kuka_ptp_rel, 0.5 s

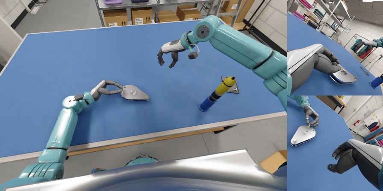R joints 72 45 -61 92 77 -62 -11, 572 -183 892, 0 0 -100, 63 77 0, 30, tips 15 24 124, 21 69 126, 4 69 126. L joints 21 12 -9 78 98 -57 -7, 507 63 818, -18 -97 -14, -98 19 -4, 5, tips 16 -36 124, 21 -55 125, 4 -56 126. Torso joints 256. Base. Head -8 58. Camera 157 -10 1296, 52 -7 -85, -14 -99 0

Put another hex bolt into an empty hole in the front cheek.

R: GRIP(30.2)
L: PTP_REL {A1 0.42, A2 0.87, A3 -1.62, A4 -1.89, A5 2.46, A6 0.97, A7 -2.18}
L: GRIP(0.0)
